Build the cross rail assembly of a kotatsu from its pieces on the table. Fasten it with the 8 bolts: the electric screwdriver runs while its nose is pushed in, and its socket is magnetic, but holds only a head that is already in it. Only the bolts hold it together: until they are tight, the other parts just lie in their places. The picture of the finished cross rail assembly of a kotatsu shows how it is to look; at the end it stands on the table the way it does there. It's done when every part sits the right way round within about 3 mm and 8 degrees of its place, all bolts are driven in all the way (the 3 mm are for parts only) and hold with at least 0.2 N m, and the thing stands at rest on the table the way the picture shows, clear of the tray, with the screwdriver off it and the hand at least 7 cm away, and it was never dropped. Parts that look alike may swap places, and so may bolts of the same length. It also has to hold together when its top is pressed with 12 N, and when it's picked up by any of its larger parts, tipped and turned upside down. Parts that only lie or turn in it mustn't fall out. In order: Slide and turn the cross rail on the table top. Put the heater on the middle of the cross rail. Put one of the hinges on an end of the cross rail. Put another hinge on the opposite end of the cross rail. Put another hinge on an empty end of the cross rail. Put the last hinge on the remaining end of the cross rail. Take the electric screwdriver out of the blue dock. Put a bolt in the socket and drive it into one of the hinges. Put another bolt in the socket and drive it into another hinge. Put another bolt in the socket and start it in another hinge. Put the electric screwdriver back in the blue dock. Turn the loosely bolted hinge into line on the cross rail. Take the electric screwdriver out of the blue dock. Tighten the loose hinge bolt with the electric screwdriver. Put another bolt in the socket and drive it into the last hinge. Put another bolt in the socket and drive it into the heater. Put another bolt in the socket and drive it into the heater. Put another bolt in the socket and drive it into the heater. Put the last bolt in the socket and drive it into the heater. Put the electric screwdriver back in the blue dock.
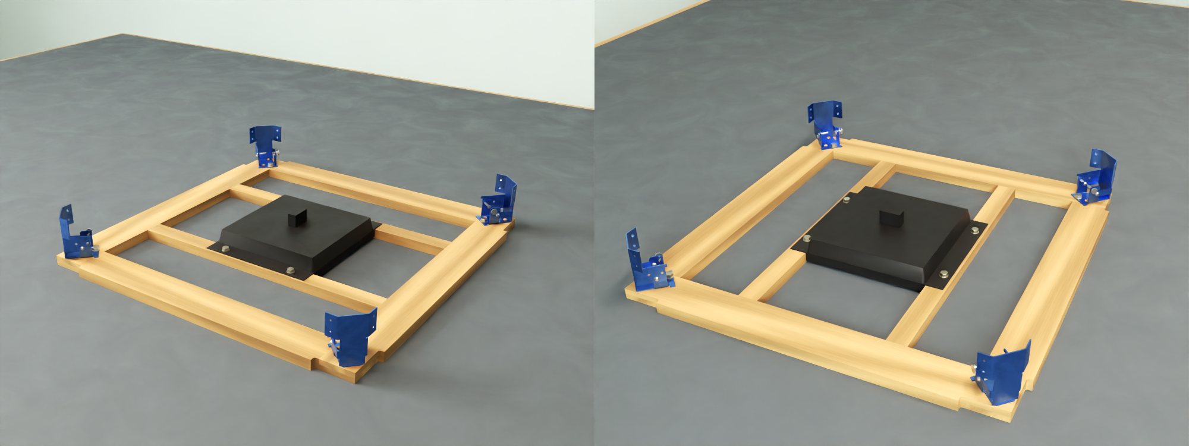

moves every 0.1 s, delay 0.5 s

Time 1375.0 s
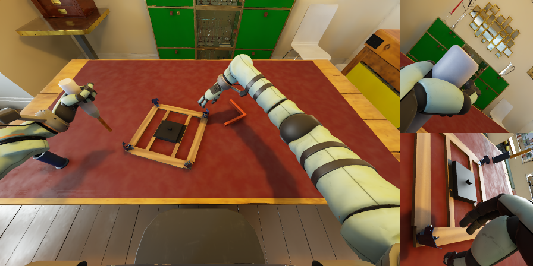C557 R507608364485594530412501452038t513514604i518565605m503565605e564574301 L425562326593498536536504407000t530445586i517470559m504471558e364565220 E500546

hold
hold
Lm501490488
Li501492487
hold
hold
hold
hold
hold
Lt498495496
hold
hold
Li502493487
Lt499495497
hold
hold
Lm500490489
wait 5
Lt498496497
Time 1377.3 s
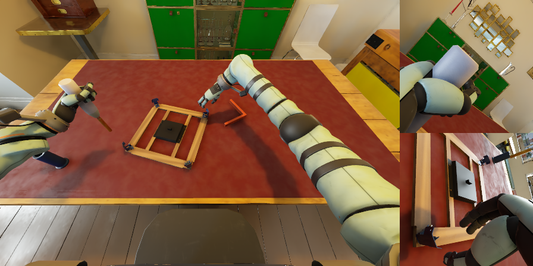C557 R507608364485594530412501452038t513514604i518565605m503565605e564574301 L425562326593498536536504407000t530445585i517470559m505471559e364565220 E500546

hold
Lt498496498
hold
hold
Lm499490488
hold
hold
Lm500490488
hold
hold
hold
Lt499495497
hold
Lm501490488
hold
Li501492487
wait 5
Lm500490488
R501496498
R501493498
R501488499
R501483499
R501483498 Lt498494497
R501487498
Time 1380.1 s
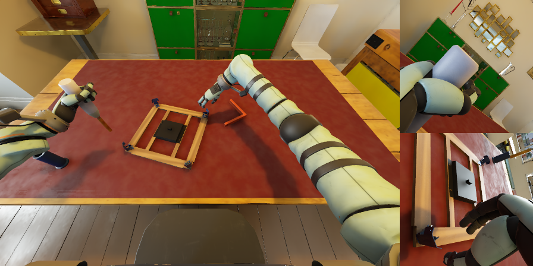C557 R507608364485594530412501452038t513514604i518565605m503565605e564574301 L425562326593498536536504407000t530445585i516470559m505471559e364565220 E500546

R501492498
hold
hold
hold
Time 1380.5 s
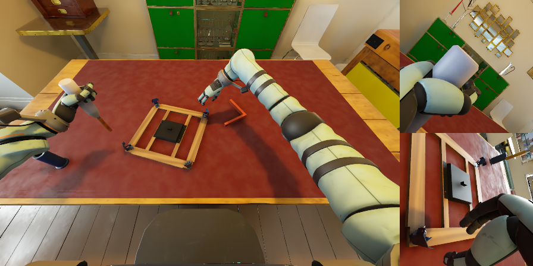C557 R507602364485594530412501452038t513514604i518565605m503565605e565571302 L425562326593498536536504407000t530445585i516470559m505471559e364565220 E500546

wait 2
B500505500
Lt498495496 B500516500
R498498499 Li502493486 B500529500
B500542500
